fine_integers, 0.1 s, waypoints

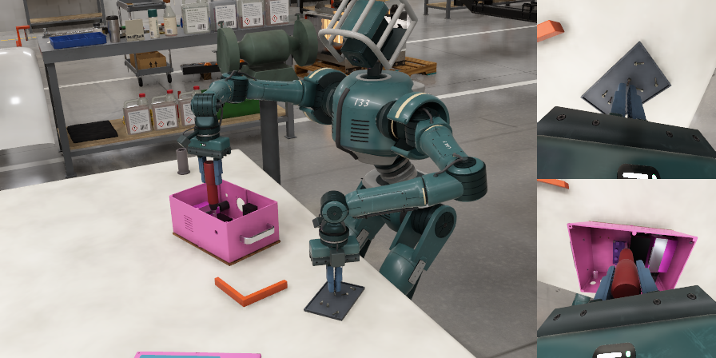R 549 -58 202, 0 0 -100, 49 -87 0, 35. L 440 356 31, 0 -1 -100, -91 41 0, 6. Base. Camera 1201 1392 833, -46 -80 -38, -86 51 -5
54918,-5757,20174,-30345,-8000,-56,3465,44047,35571,3113,17056,-26329,96,575,0,0,0

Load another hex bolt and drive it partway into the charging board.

54928,-5744,20055,-30298,-7995,19,32,44033,35566,3129,17086,-26264,211,788,-27,3,-2
